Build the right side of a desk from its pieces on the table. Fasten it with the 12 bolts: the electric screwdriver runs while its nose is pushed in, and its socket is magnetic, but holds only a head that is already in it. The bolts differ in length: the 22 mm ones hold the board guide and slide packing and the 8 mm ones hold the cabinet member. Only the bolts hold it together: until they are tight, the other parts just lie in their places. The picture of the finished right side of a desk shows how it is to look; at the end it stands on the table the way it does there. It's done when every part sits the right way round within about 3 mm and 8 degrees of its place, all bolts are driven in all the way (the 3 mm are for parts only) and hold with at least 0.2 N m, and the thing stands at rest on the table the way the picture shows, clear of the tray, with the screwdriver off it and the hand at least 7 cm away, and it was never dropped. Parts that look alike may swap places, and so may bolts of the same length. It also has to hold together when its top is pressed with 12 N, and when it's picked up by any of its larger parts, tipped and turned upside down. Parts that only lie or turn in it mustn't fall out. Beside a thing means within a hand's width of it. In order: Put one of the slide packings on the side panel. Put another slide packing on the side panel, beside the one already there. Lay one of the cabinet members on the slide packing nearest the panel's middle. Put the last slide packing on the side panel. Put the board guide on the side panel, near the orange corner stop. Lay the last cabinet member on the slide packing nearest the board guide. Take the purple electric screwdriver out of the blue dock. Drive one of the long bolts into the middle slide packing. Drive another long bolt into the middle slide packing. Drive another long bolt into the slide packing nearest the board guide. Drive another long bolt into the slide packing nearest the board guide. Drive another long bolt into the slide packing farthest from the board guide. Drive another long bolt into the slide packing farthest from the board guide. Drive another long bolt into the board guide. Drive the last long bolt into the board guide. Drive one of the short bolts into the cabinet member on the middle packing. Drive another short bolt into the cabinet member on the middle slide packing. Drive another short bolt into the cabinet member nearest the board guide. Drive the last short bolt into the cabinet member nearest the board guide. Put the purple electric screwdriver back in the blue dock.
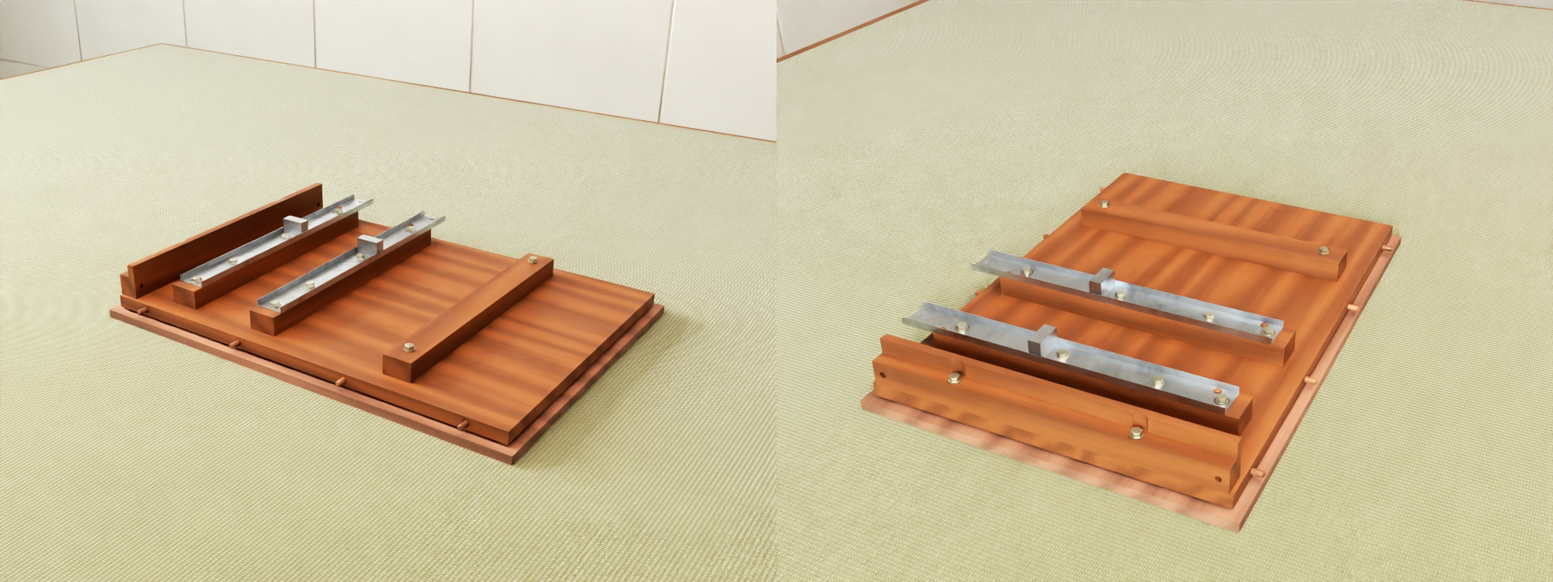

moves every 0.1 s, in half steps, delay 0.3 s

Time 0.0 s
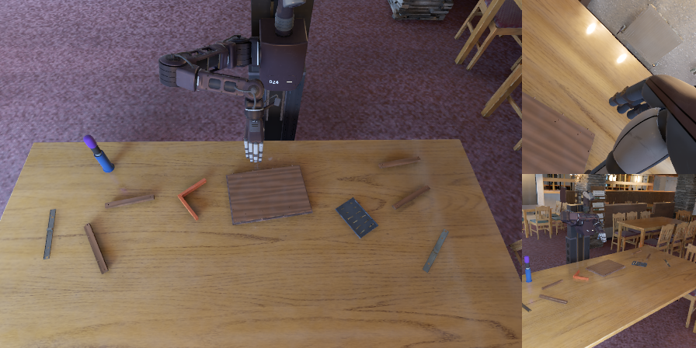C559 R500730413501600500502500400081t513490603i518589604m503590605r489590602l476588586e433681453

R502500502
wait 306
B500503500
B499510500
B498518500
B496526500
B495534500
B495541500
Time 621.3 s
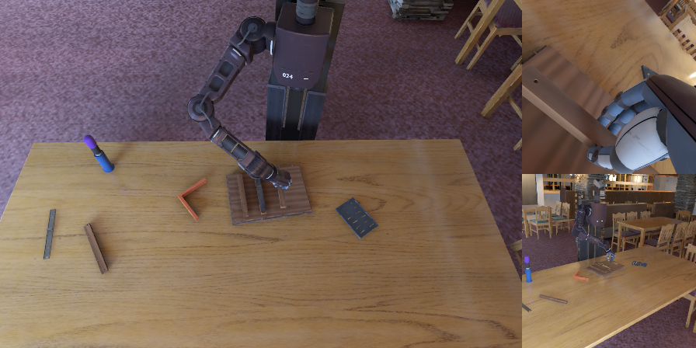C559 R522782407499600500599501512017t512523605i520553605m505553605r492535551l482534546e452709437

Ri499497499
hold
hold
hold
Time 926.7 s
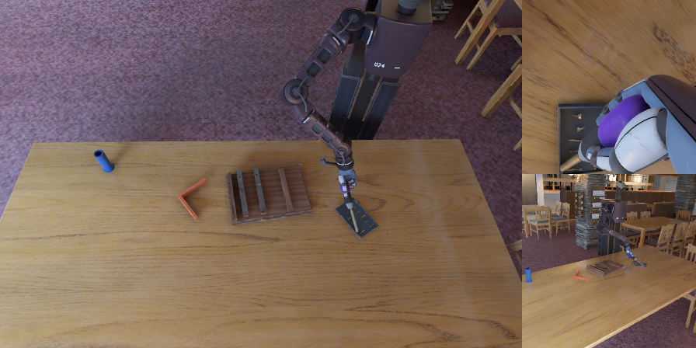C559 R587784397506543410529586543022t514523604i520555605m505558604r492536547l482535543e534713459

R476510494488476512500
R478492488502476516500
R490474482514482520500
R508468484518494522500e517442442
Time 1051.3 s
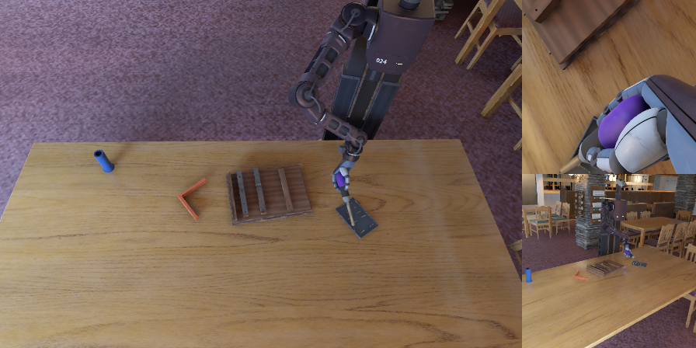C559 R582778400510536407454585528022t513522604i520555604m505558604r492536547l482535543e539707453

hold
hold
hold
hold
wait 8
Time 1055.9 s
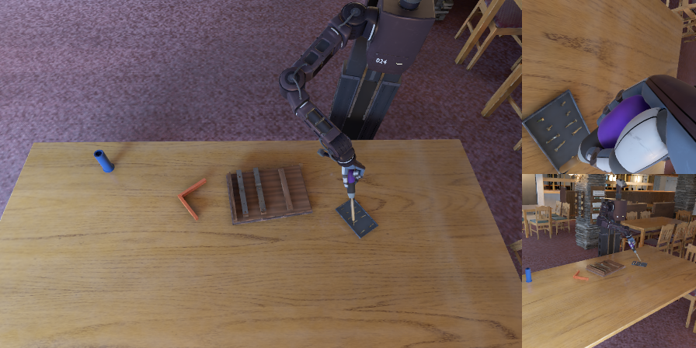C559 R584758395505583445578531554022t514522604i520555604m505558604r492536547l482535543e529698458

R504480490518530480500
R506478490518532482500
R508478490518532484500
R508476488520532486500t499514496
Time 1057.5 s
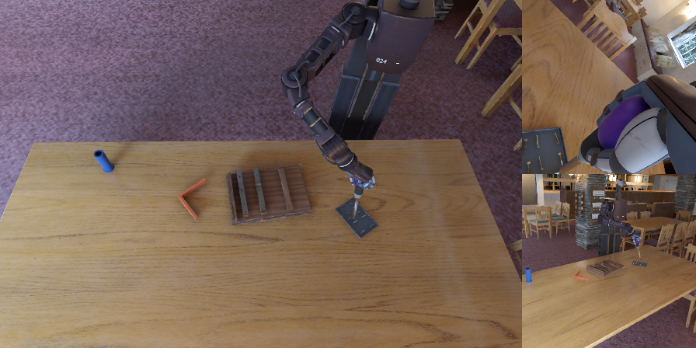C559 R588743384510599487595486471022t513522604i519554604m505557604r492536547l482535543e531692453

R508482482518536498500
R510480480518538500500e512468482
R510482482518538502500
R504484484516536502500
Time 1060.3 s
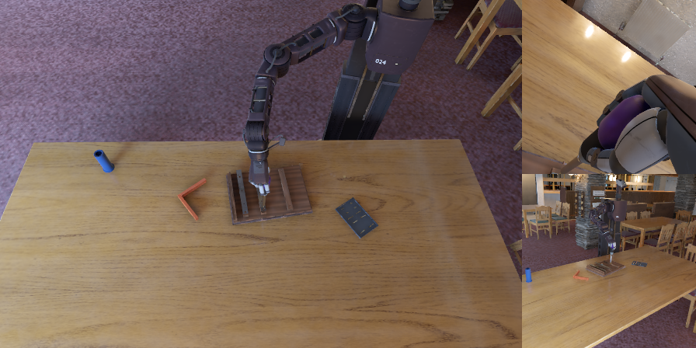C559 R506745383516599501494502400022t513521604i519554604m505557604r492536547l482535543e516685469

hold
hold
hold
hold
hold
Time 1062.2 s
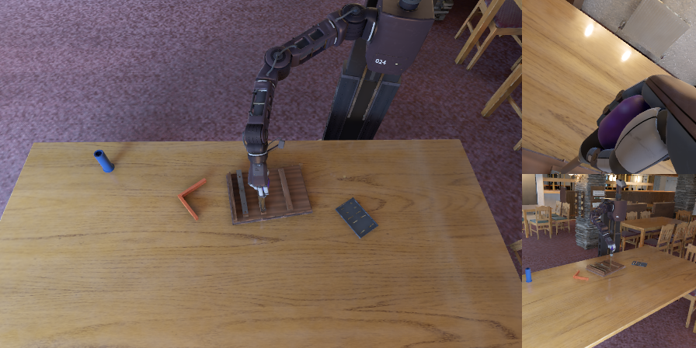C559 R506747383516599501494502400022t513521604i519554604m505557604r492536547l482535543e516686468

hold
hold
hold
hold
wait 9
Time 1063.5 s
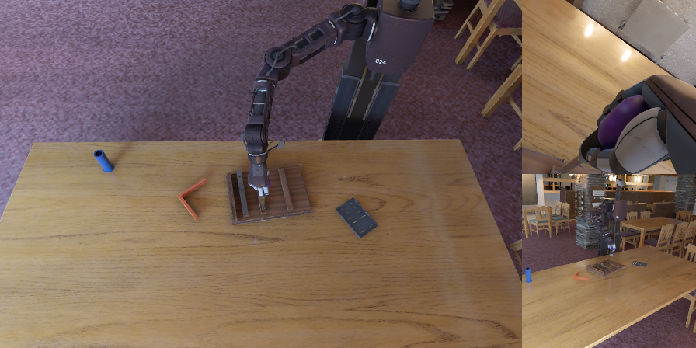C559 R506747383516599501494502400022t513521604i519554604m505557604r492536547l482535543e516686468

hold
Rt502514496
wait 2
Rt501514496
hold
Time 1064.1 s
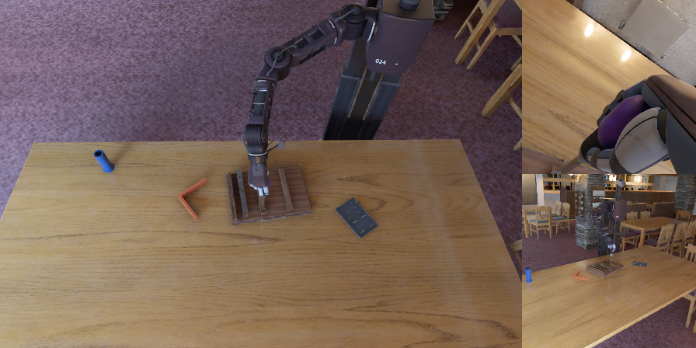C559 R506747383516599501494502400022t513521604i519554604m505557604r492536547l482535543e516686468

hold
Rt500514496
hold
hold
hold
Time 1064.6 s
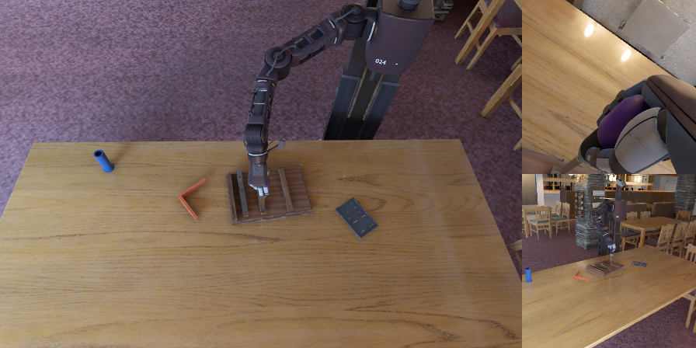C559 R506747383516599501494502400022t514521604i519554604m505557604r492536547l482535543e516686468

hold
hold
hold
hold
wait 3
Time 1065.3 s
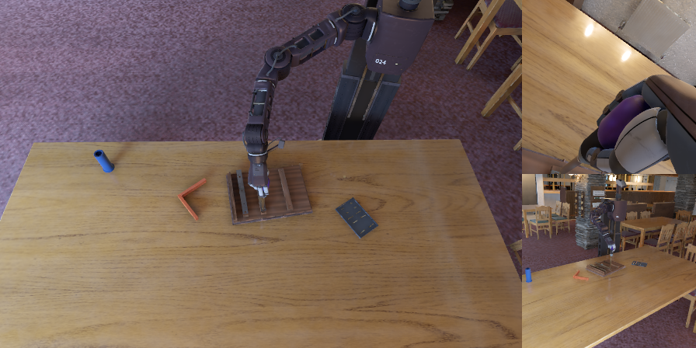C559 R506747383516599501494502400022t513521604i519554604m505557604r492536547l482535543e516686468

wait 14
Rt500514496
hold
hold
hold
hold
R504496504
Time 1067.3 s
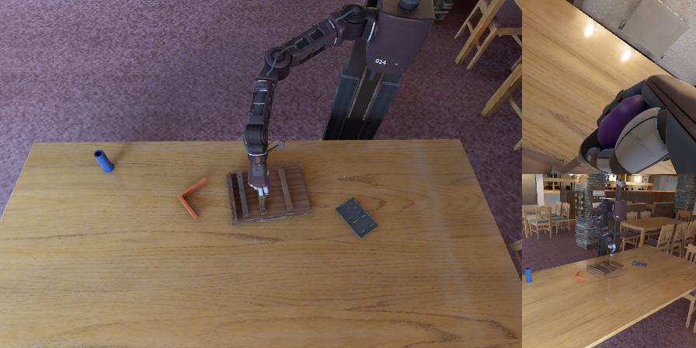C559 R506747383516599501494502400022t513521604i519554604m505557604r492536547l482535543e516686468

R506496504
R508498506
R508500506
R506500506
R504500504
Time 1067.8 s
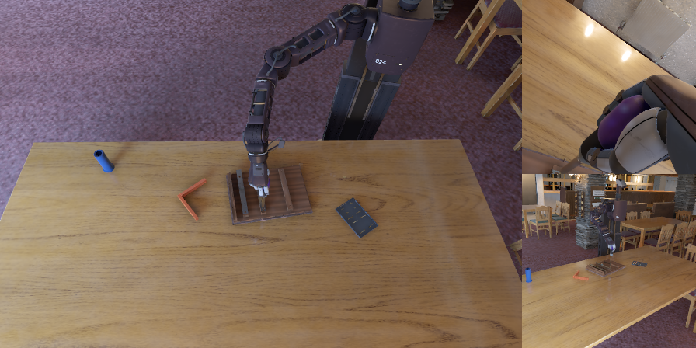C559 R506747383516599501494502400022t513521604i519554604m505557604r492536547l482535543e516686469

R504500502
R502502500
R502502500
hold
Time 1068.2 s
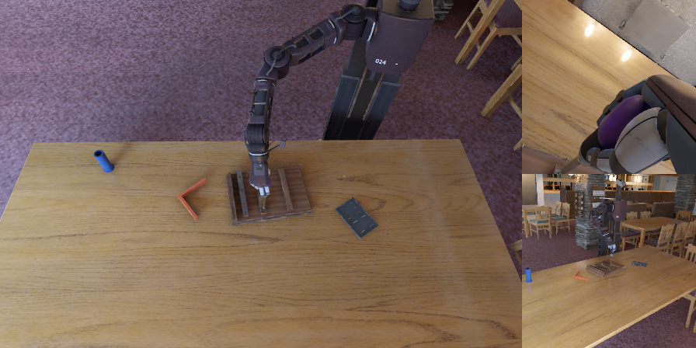C559 R507748383516599501494502400022t513521604i519554604m505557604r492536547l482535543e516686469

R502500502
R502500502
R504502502
R504502502
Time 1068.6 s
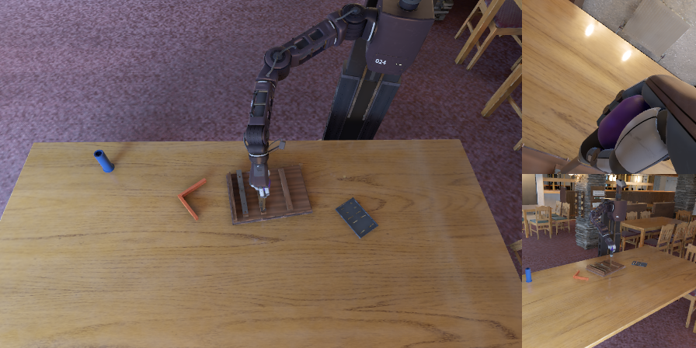C559 R507749383516599501494502400022t513521604i519554604m505557604r492536547l482535543e516687469

R504504502
R502504502
R504506502
R504508502
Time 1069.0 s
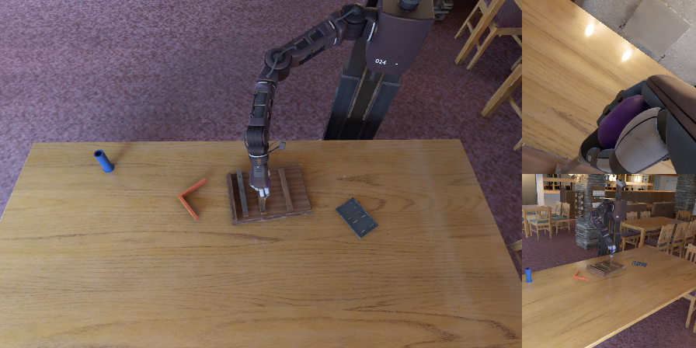C559 R507750383516599501494502400022t513521604i519554604m505557604r492536547l482535543e516687469

R504508502
R502506502
R502506502
hold
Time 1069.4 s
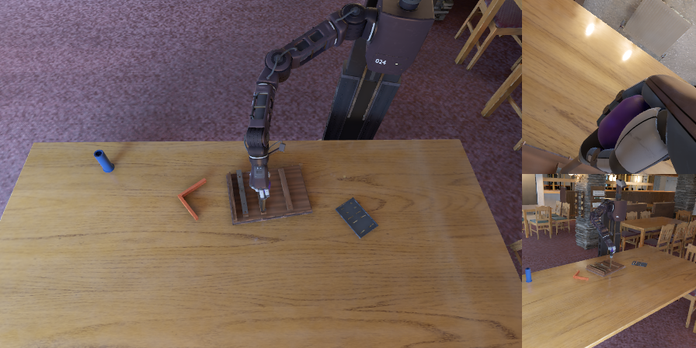C559 R507752383516599501494502400022t513521604i519554604m505557604r492536547l482535543e517689468

R504500502
R502496502
Ri499495499
R502496502
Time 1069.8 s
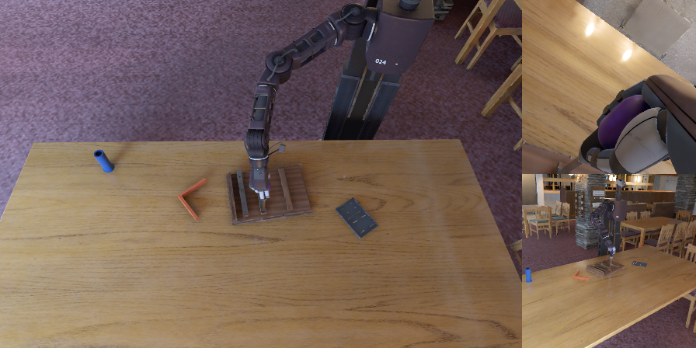C559 R507753383516599501494502400022t513521604i519554604m505557604r492536547l482535543e517689468

hold
hold
hold
hold
hold
hold
hold
hold
hold
hold
hold
hold
hold
hold
Ri499494498
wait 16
Rt500514496
hold
hold
hold
hold
hold
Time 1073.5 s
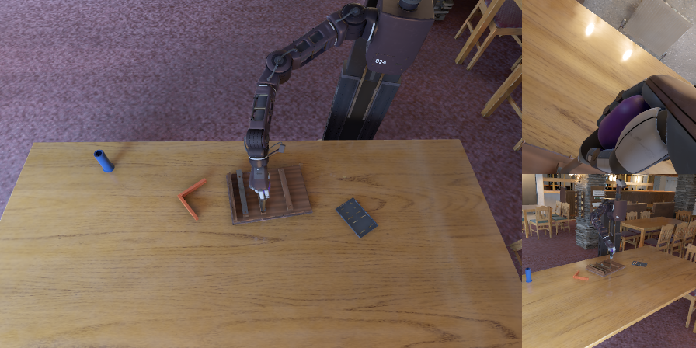C559 R507753383516599501494502400022t513521604i519554604m505557604r492536547l482535543e517689468

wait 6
R502498504t501519494i499492497m500489496
R502502504t502525491i499489496m500487494
R502508502500502500500m499486495
R502512502t502527490i499488496m499485494
R502514502
R502516502500500500500
R502520502
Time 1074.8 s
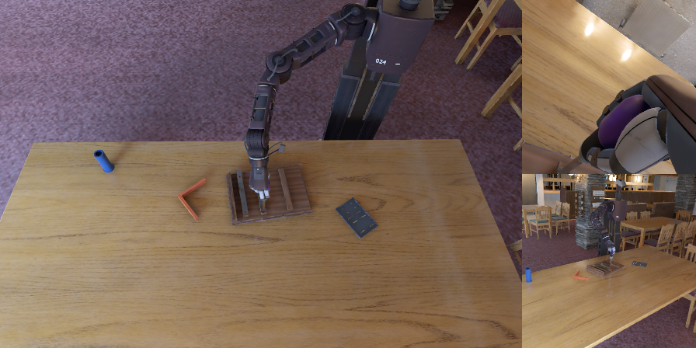C559 R507754383516599500493502400021t513522604i520553604m505557604r492536547l482535543e518690468

R502522502
R502526504
R502526502502500500500
R502526502t503528489i498490497m499487496
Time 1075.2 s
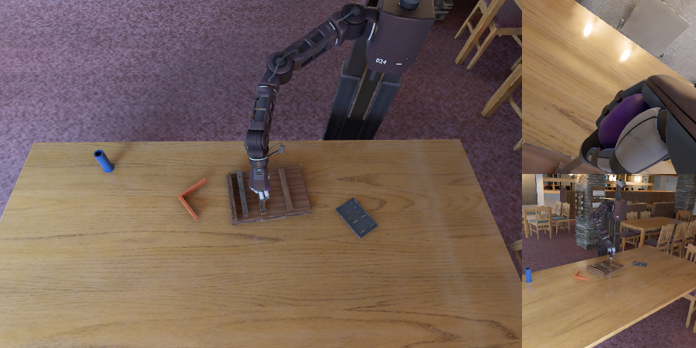C559 R507755383516599500493501400020t513522604i520553604m506557604r492536547l482535543e518691467

hold
R502526502502500500500
hold
hold
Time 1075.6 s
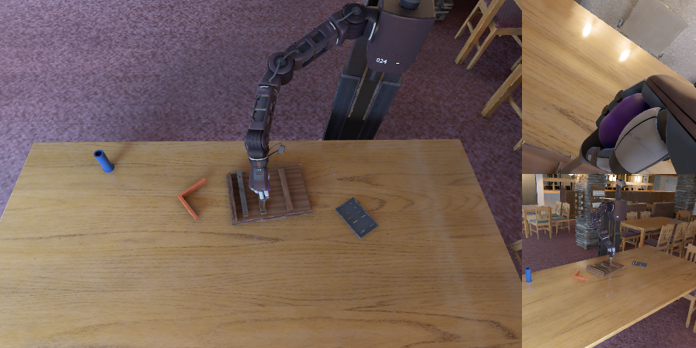C559 R506755383516599499492500400020t514522604i520553604m506557604r492536547l482535543e518691467

hold
R502526500504502500500
R502528500
hold
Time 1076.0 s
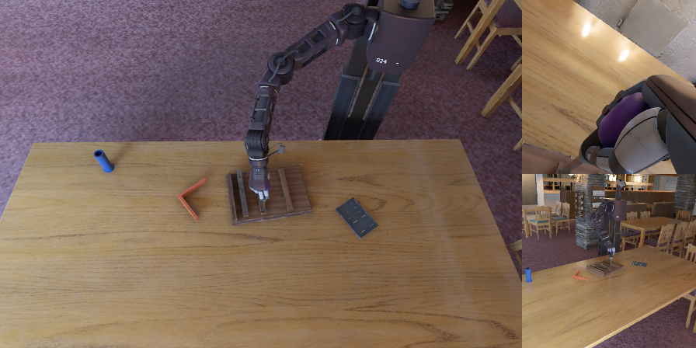C559 R506755383516599499492500400020t514522604i520553604m506557604r492536547l482535543e518691467

hold
hold
R504528504502500500500
hold
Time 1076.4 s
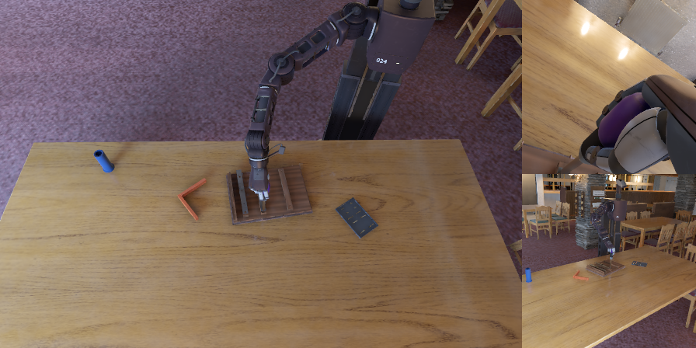C559 R506755383516599499491501400020t514522604i520553604m506557604r492536547l482535543e519691467

hold
hold
hold
R502528504502500500500
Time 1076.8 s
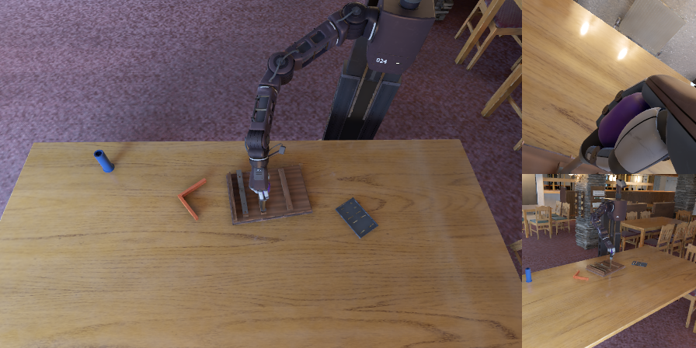C559 R507755383516599499490500400020t514522604i520553604m506557604r492536547l482535543e518691467

hold
hold
R504528500504500500500
hold
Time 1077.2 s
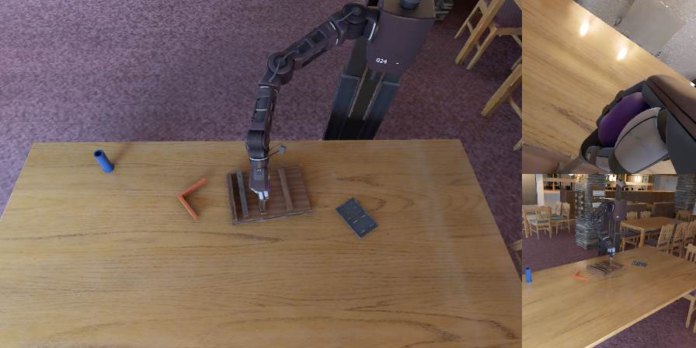C559 R506756384516599498490500400020t515522604i520553604m506557604r492536547l482535543e518691468

hold
R502528504502502500500
hold
hold
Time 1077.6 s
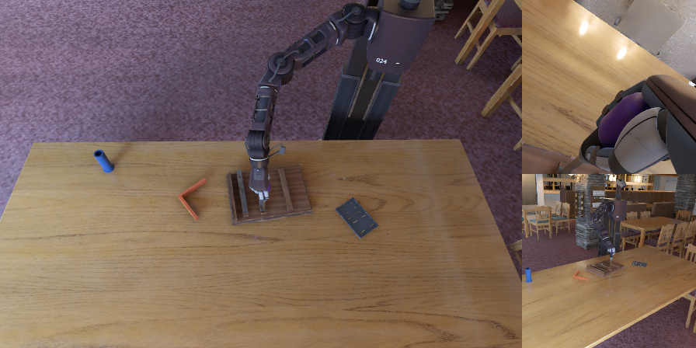C559 R507756383516599499490501401020t515522604i520553604m506557604r492536547l482535543e518691467

hold
hold
R502528500
R502528500504500500500
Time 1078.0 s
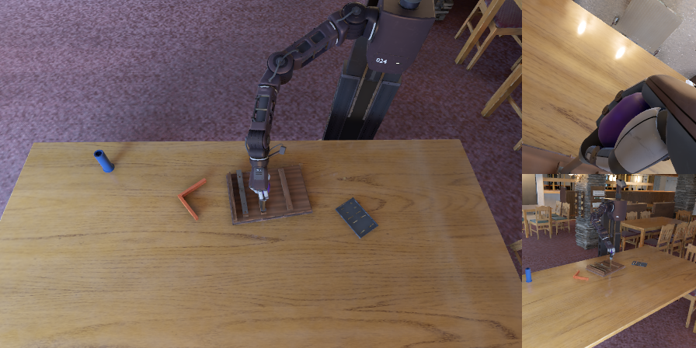C559 R506756383516599498489500401020t515522604i520553604m506557604r492536547l482535543e518691468

hold
hold
hold
R502528502502500500500
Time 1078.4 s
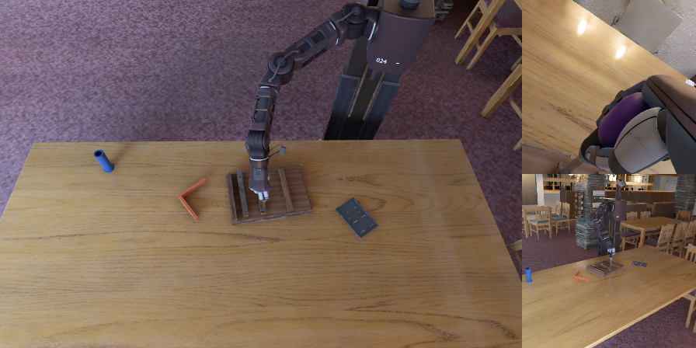C559 R506756383516599499488501401020t515522604i520553604m506556604r492536547l482535543e518691467

R504528504
R504528504
hold
R502528500504500500500
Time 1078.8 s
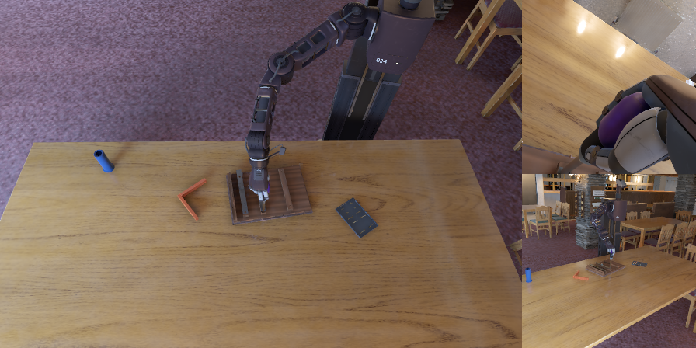C559 R506756383516599498488500401020t515522604i520553604m506556604r492536547l482535543e518692467

hold
hold
R502528502502500500500
hold
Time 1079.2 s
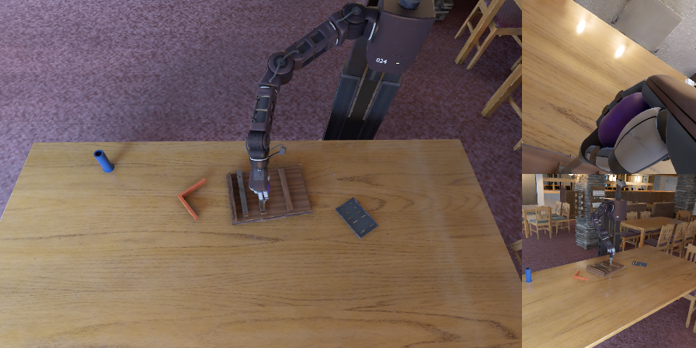C559 R506756383516599499488501401020t515522604i520553604m506556604r492536547l482535543e518692467

R502528504502502500500
hold
hold
hold
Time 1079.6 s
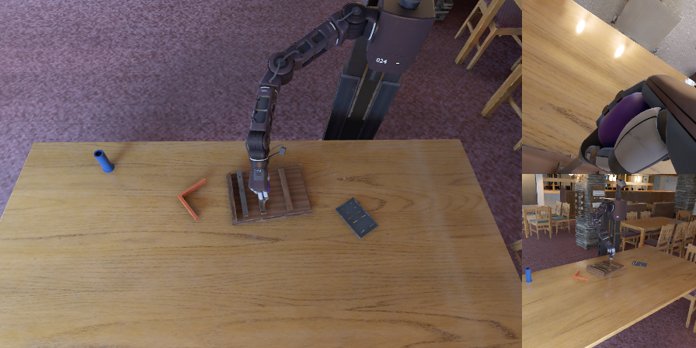C559 R506756383516599498487500401020t515522604i520553604m506556604r492536547l482535543e518692467

hold
hold
R504526502
hold
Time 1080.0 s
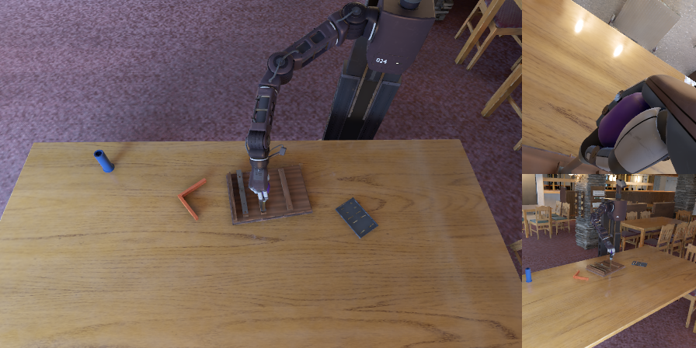C559 R506756383516599498486500401020t515522604i520553604m506556604r492536547l482535543e518692468

hold
R504526500504502500500
hold
R498502496500500500500
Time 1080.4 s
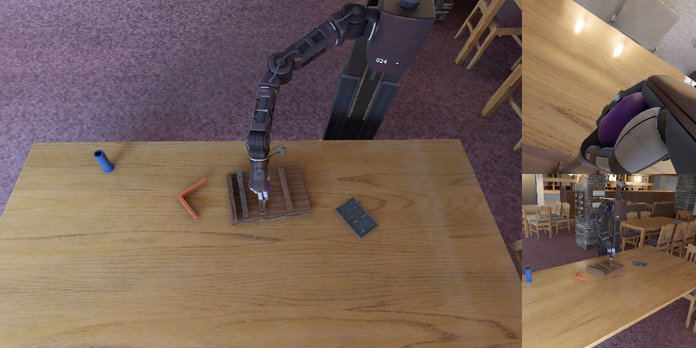C559 R506757383516599498486500401020t513522604i520552604m506557604r491537547l482535543e518692468

hold
hold
hold
Rt501528489
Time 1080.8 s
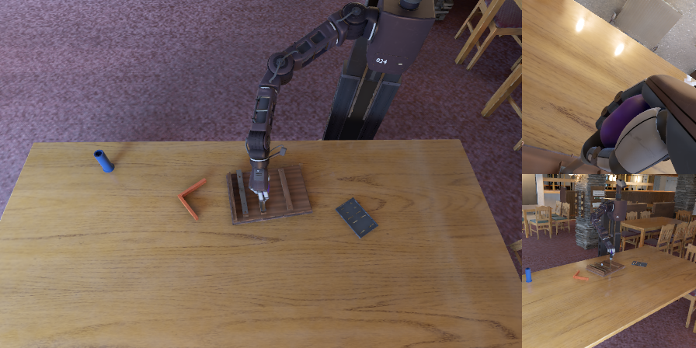C559 R506756383517598498487501401019t514522604i520551604m506556604r491536547l482535543e518691468

hold
hold
hold
hold
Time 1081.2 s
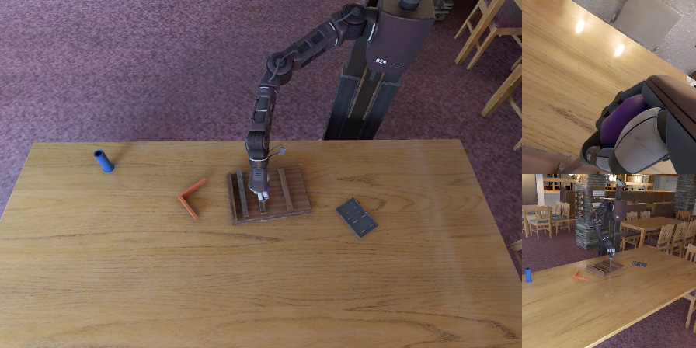C559 R506756383517598498486501401019t514522604i520551604m506556604r491536547l482535543e518691468

Rt500528489
hold
R502506500t500527490i499492497m499488496
R502504500t499524492i499493498m499490497
R502502500t499519494i499495498m499492497
Rt500507498i499498499m500497499
Rt500499500i500501500m500501500
Rt500497500i500503500m500503500
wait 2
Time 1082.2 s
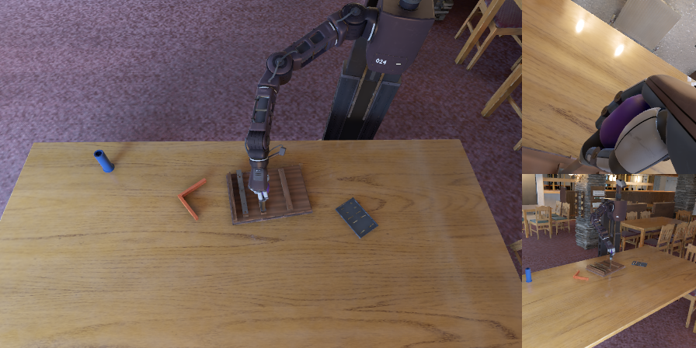C559 R506756383517598498486501401021t514520604i520552604m506557605r491536547l482535543e518691468

Rt500497500i500504501m500502500r500500501l500500501
Rt499497500i500506501r500499504l500499503
Ri500506501m500502500r500499503l500499502
R504504502500500502500t499499500i500504500r500498506l500499504
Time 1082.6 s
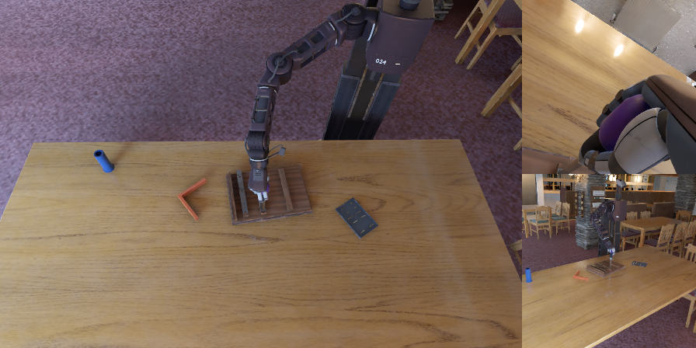C559 R506756383517599498486501401027t514518604i520554604m506560605r491536547l482535543e518691468

R502504502500500504500t499500500i500503500r500500505
R502504502502500504500t499500500r500500506l500500503
R502504502502500504500r500500505
Rt499501500m499501500r500499505l501499502
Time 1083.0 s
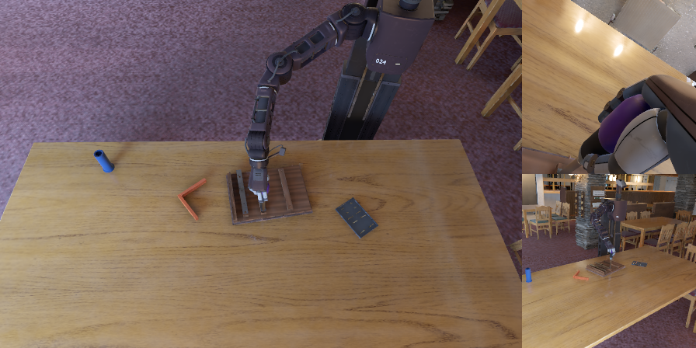C559 R506756383516599498486500401034t513515604i520561605m506562605r491534552l482534546e518691468

hold
hold
Rt500502500r500500498
Rt501508499i499497500m500497500r500500497l500500499
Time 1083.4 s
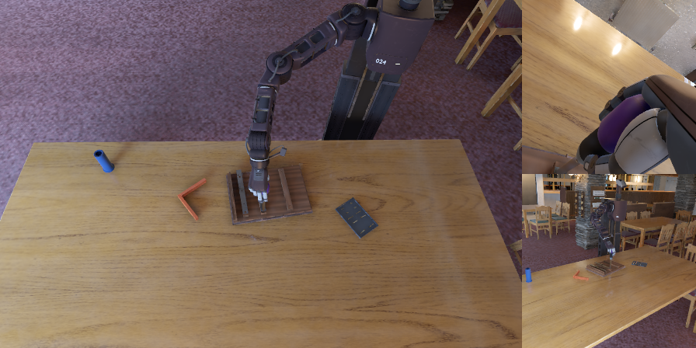C559 R506756383514599499486500401035t512515604i520562605m505562605r492534558l482533549e518690468

Rt502514498i499494500m500494499l500500498
Rt502517496i499492499m500492498r500500497
Rt501515497i500495499m500495499l501500498
Rt500499500i501503500m500503501r500500499l500500502
Rt500501500i501502501m500502501r500500501
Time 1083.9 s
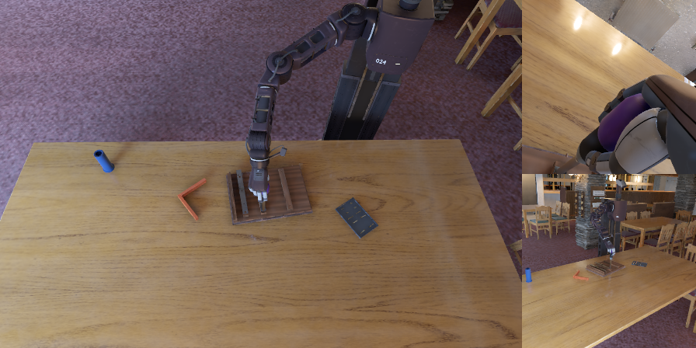C559 R506756383514599499486501401024t513520604i519556604m505557604r492534555l482533548e518690468

Rt501508499i500498500m500498500r500500499l500500501
Rt501516497i499493499m500494499r500500497l500500498
Rt502519495i499492498m500493498l501500498
R504502502t502519495m500493498l501500498
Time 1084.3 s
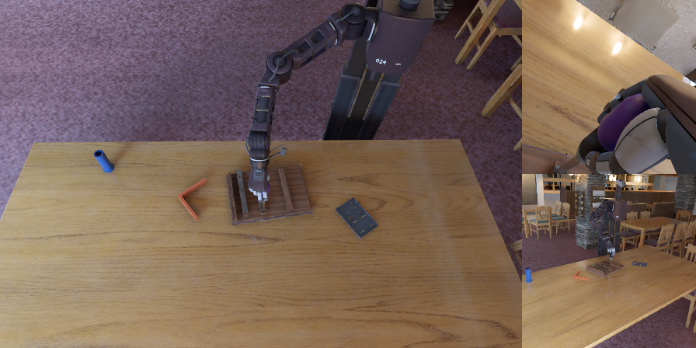C559 R506756383514599499486501401027t513518604i520557605m505558605r492534555l482533549e518690468

Ri499494499r500500498l501501498
Rm500493498r500500498
Rr500500498l500500498
Rt501519495r500500498l500500498
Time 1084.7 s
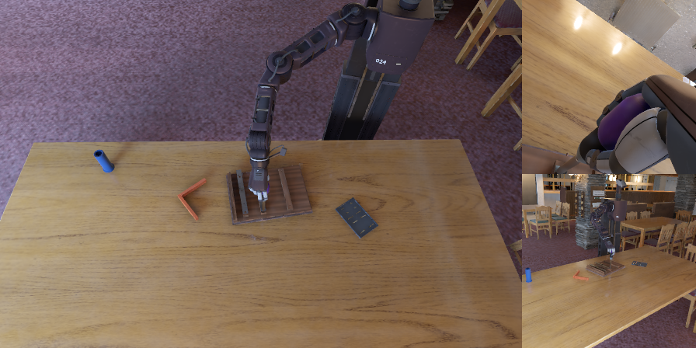C559 R506756383514599499486501401023t513520604i519554605m505556604r492534552l483533546e517690468

Rr500500498
Rr500501498
Rl500501499
hold
Ri500494498r500501499
Rl500501499
R502502500500496500500
R502502500500492500500r500501499
R504500500500484500500
